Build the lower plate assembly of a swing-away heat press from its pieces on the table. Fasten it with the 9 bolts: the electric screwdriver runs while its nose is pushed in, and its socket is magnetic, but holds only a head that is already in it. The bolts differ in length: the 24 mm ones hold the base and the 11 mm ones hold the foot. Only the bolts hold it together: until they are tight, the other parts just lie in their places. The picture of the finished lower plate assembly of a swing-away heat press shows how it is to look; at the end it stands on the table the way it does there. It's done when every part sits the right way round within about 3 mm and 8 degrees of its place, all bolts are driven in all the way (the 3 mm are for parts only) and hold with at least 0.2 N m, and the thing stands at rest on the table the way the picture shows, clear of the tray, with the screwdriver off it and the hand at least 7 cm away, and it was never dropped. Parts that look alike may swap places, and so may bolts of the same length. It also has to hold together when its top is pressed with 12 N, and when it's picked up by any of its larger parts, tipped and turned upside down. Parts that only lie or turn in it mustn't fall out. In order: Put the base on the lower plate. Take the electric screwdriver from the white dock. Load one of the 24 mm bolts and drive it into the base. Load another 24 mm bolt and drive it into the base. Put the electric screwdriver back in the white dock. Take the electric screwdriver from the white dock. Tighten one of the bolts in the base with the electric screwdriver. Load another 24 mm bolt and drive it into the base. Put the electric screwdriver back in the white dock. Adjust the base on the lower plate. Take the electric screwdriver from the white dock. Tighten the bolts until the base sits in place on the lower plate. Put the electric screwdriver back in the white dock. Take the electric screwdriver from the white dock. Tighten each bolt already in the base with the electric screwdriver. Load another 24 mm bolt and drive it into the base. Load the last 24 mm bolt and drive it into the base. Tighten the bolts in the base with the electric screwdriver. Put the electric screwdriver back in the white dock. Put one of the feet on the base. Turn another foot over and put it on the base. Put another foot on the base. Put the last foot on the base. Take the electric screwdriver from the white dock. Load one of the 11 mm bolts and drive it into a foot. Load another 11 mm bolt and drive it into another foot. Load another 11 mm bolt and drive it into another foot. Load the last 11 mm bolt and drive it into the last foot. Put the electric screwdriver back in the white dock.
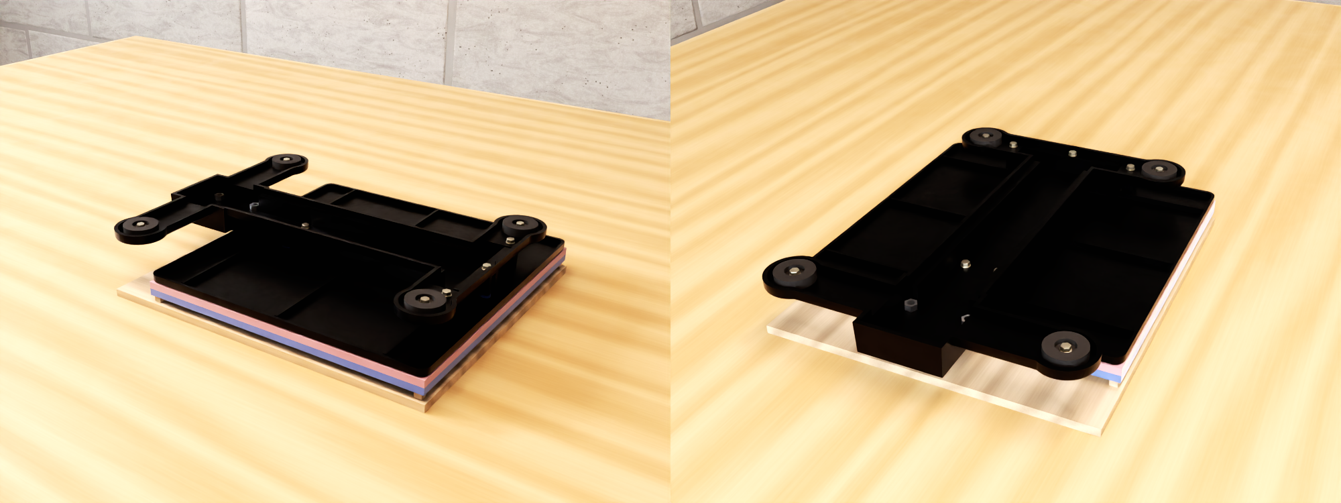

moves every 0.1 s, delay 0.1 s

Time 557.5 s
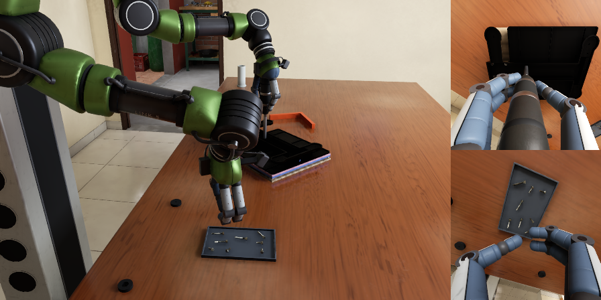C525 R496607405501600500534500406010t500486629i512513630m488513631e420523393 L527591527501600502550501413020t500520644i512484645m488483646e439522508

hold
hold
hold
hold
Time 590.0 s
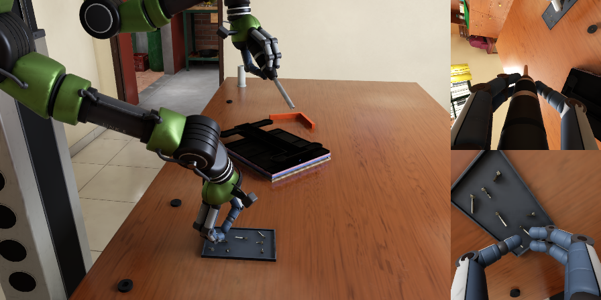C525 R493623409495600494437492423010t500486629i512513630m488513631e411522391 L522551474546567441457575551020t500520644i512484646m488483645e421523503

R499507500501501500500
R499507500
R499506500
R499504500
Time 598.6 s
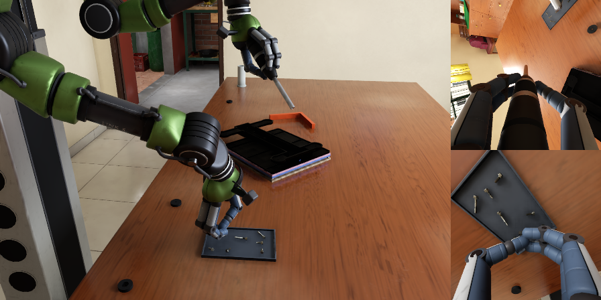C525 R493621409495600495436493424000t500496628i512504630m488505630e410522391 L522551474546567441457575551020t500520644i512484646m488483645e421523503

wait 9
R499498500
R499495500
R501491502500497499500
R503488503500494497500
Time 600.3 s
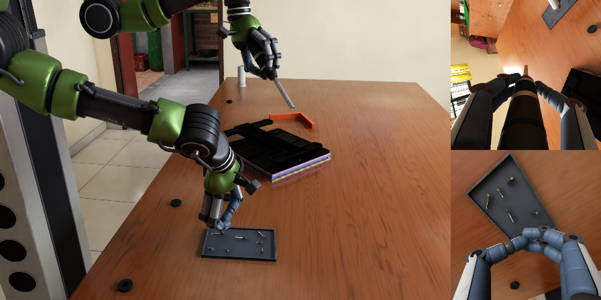C525 R496615411501600494446496416000t500496628i512504630m488505630e409521391 L522551474546567441457574551020t500520644i512484646m488483645e421523503

R524480518502466485500
R526481519503464483500
R527481520505464481500
R528480521506465479500
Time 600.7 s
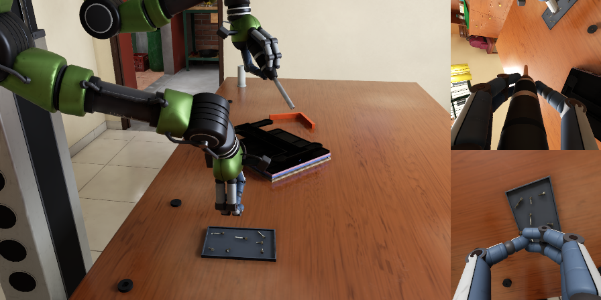C525 R504609416517599499479503402000t500496628i512504630m488505630e412522391 L522551474546567441457574551020t500520644i512484646m488483645e421523503

R528480521508466477500
R529480520509467476500
R529481520510468474500
R529481520512469473500
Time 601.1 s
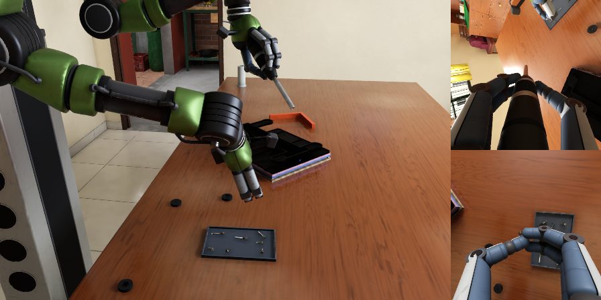C525 R513603423537591517517512402000t500496628i512504630m488505630e416523392 L522551474546567441457575551020t500520644i512484646m488483645e421523503

R530480520513471472500
R531480520515473472500
R532480520517475472500
R532481521520476472500
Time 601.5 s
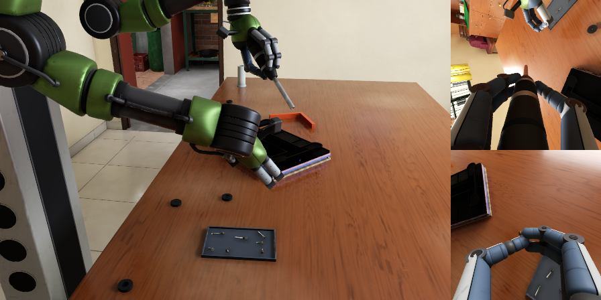C525 R523597430552574543550515415000t500496628i512504630m488505630e426523393 L522551474546567441457575551020t500520644i512484646m488483645e421523503

R531481521520479475500 L498501500
R528482522520482478500 L496503499
R523483522517486482500 L495507497
R518486521514490486500t500502499i500498499 L494510495
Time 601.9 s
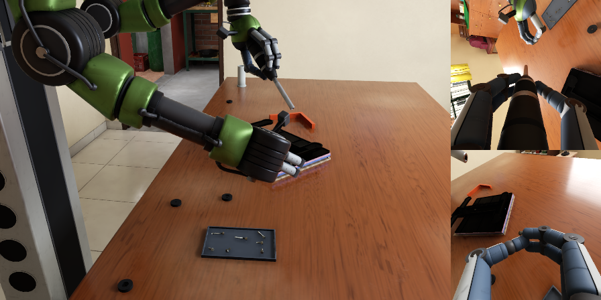C525 R533592438555548568571515432000t500496628i512504630m488505630e444521391 L522551474546567441457574551020t500520644i512484646m488483645e420523503

R512488520510494491500m500497499 L494514492
R507491517m500498499 L494517490
R503494513503498498500 L495518488
R500497509 L497518487
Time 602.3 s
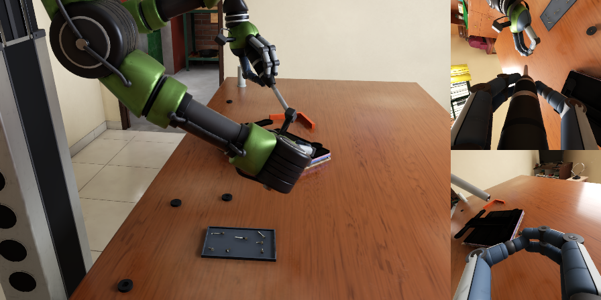C525 R537588444554534577577515438000t500496628i512503630m488504630e451519392 L520556471546567441457574551020t500520644i512484646m488483645e418523504

R500498506 L499515488
L501512489
L501508492
R499499500 L501506494
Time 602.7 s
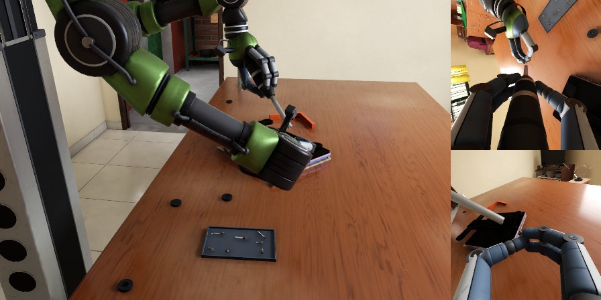C525 R537587446554534577578515439000t500497628i512503630m488504630e452519392 L520561467546567441457574551020t500520644i512484646m488483645e418523504

hold
hold
hold
hold
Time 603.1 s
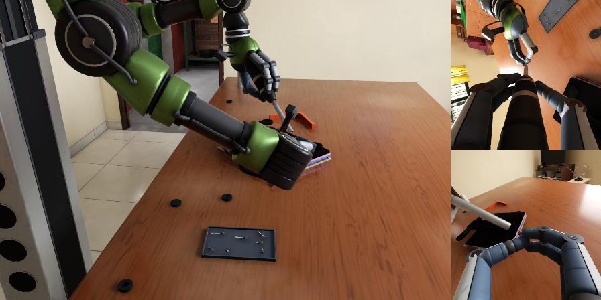C525 R537587446554534577578515439000t500497628i512503630m488504630e452519392 L521563466546567441457574551020t500520644i512484646m488483645e418523504

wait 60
L499500497
L499502495
L500504493
L501504494
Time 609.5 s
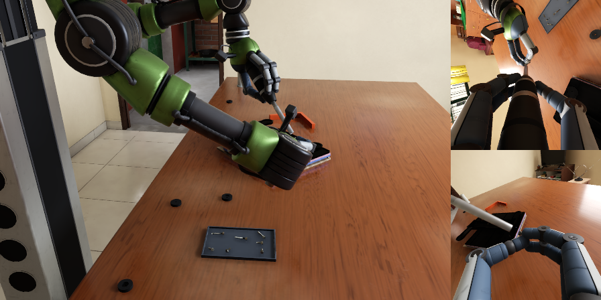C525 R537587446554534577578515439000t500497628i512503630m488504630e452519392 L521563465546567441457574551020t500520644i512484646m488483645e418523505

L502504495
L502503496
hold
L500501498
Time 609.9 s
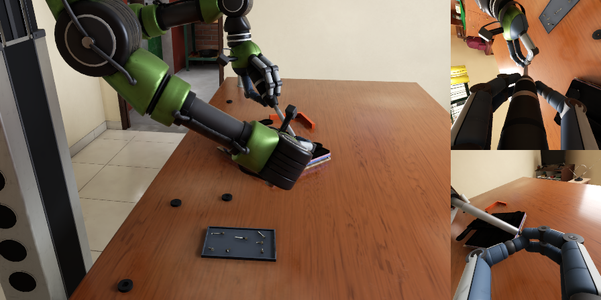C525 R537587446554534577578515439000t500497628i512503630m488504630e452519392 L522565464546567441457574551020t500520644i512484646m488483645e419523505

L500501499498496503500
L499501499494491507500
Rt500501500 L499500499487481516500
L499500499480472524500
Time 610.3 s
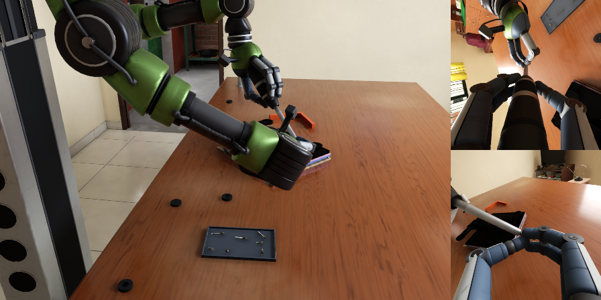C525 R537588446554534577578515439000t500497628i512503630m488504630e452519392 L522565463547566441449574544020t500520644i512484646m488483645e420523504

L500499499475465531500
L500499500473462534500
L499499500473462535500
Rm500497499 L499499500472461535500
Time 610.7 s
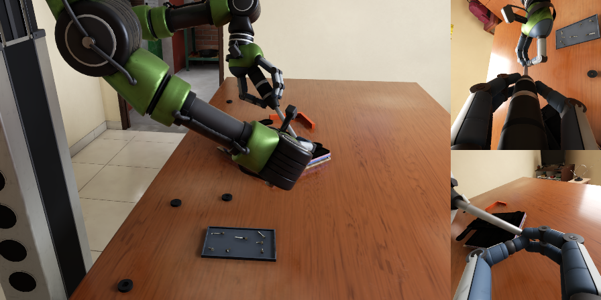C525 R537588446554534577578515439000t500497628i512504630m488504630e452519392 L522565463547566442421561504020t500520644i512484646m488483645e423523503

L499499500472461535500
L499499500472461535500
Rt500502499 L499499500472461534500
Ri500497498 L499500500472461534500
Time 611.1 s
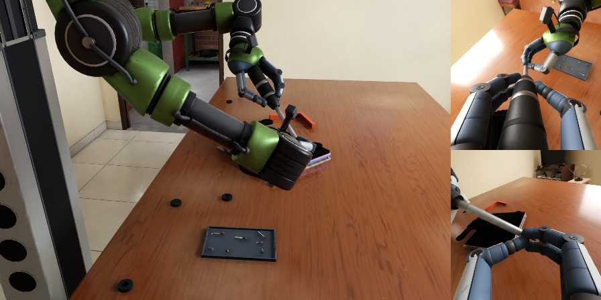C525 R537588446554534577578515439000t500497628i512504630m488504630e452519392 L523565463548566442415518450020t500520644i512484646m488483645e424523503

Rt500503498i500496498m500496498 L499500500472460535500
L499499500472460535500
L499499500472460535500
L499499500472460534500
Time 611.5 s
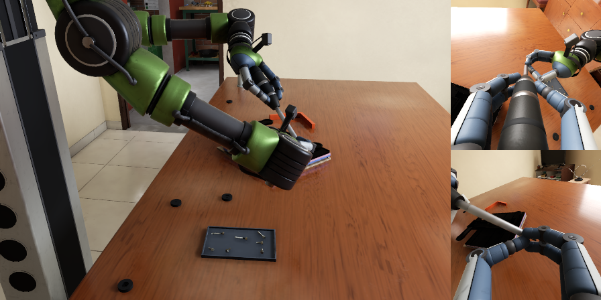C525 R537588446554534577578515439000t500497628i512503630m488504630e452519392 L523565463548567443446471421020t500520644i512484646m488483645e420523502

L499500500472460534500
Rt500504498 L499500500472460534500
Rt500501500i500499499m500498499 L499499500472460534500
L499499500472460534500
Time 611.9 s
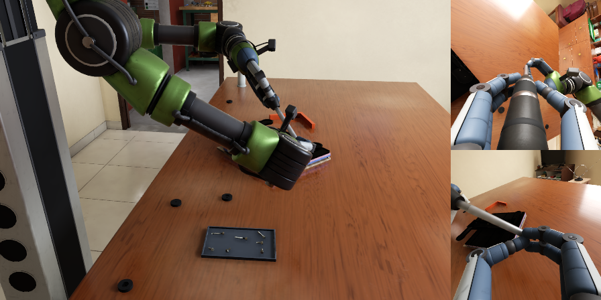C525 R537588446554534577578515439000t500497628i512503631m488504630e452519392 L523565463548567444499436423020t500520644i512484646m488483645e412522502

L498499500472460534500
Rm500498499 L498500500474463532500
L498500499484477519500
L499500499495493505500
